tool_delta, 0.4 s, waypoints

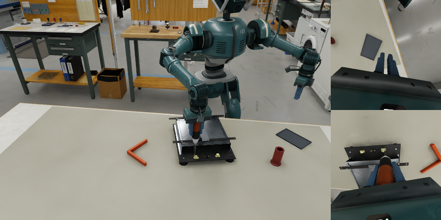R 124 644 844, -1 100 6, -97 0 -24, 34. L 691 621 1109, -5 100 -1, 70 4 71, 10. Base. Camera 822, -1 53 85, 100 2 0

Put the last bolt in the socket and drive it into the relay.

R500500502499500500466 L496517493496497503501 B500500500
